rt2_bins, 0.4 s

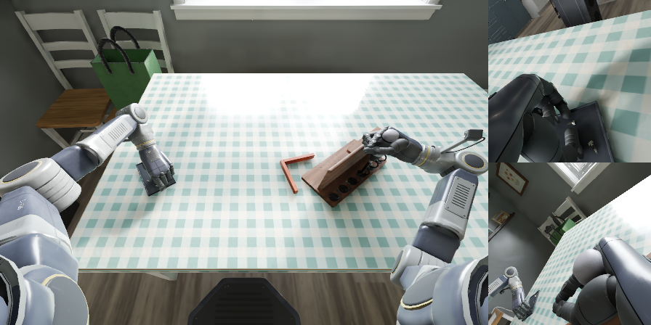R 483 -330 184, -15 99 -6, 99 15 2, 0, tips 16 21 124, 21 27 114, 7 42 75, -10 38 74, -22 37 73. L 454 287 0, -20 5 -98, 73 67 -12, 6, tips 17 -31 106, 18 -61 108, 7 -44 74, -10 -40 66, -21 -39 60. Base. Head 0 53. Camera 107 -1 597, 60 0 -80, 0 -100 0

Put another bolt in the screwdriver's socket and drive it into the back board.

0 124 126 128 128 128 128 255 128 128 128 128 128 128 128 128 128 128 128 128 128 128 128 128 128 128 128 128 128 239 128 127 127 128 129 127 128 128 128 128 128 128 128 128 128 128 128 128 128 128
